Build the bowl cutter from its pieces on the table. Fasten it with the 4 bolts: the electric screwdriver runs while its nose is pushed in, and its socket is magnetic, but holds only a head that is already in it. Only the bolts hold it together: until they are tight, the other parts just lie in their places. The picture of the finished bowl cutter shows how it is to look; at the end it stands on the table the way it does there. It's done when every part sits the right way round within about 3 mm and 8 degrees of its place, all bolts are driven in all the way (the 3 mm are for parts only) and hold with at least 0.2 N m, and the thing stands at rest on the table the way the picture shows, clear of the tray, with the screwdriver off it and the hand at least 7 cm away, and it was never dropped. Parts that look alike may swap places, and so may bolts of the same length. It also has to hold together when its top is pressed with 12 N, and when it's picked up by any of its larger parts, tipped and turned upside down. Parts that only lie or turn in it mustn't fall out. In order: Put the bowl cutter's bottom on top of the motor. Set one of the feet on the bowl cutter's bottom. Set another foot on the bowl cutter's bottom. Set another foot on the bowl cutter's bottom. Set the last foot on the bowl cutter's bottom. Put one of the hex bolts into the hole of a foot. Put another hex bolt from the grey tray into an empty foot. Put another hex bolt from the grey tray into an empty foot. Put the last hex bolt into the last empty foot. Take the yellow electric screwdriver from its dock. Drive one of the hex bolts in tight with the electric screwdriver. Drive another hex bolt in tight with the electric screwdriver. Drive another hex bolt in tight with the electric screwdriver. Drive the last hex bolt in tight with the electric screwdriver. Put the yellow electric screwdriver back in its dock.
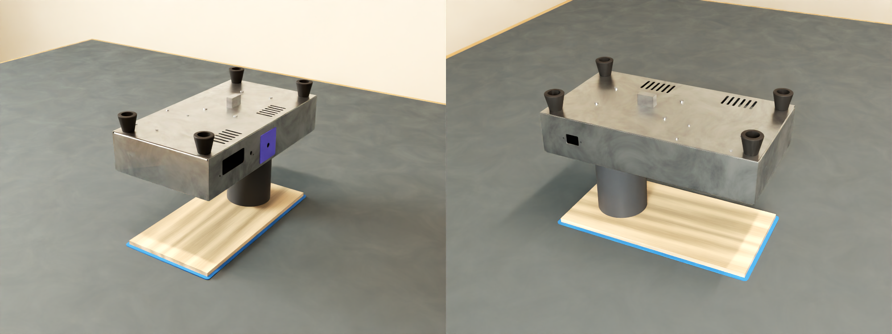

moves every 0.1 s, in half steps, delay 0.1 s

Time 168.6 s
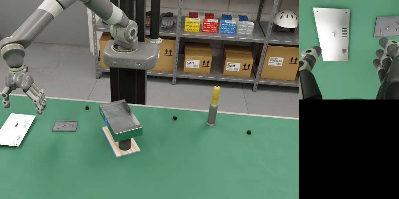C535 R363725551500600499600500495135t500420675i530578678m500578678r470578678e428609615

R423544506
R445548505
R470548502
R490540501
R498526499
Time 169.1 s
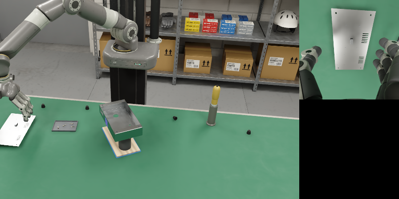C535 R347737553500600499600500495135t500420675i530578678m500578678r470578678e416622611

R501514498
hold
hold
hold
hold
hold
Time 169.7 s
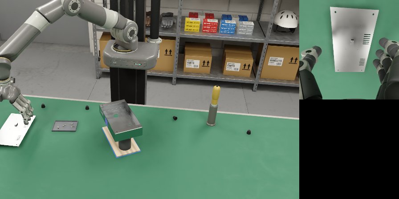C535 R347740552499600499600501495135t500420675i530578678m500578678r470578678e415624611

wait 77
R502502501
R501506503
R502512504
R505522503e504506490
R508530503
R510536504502500501500
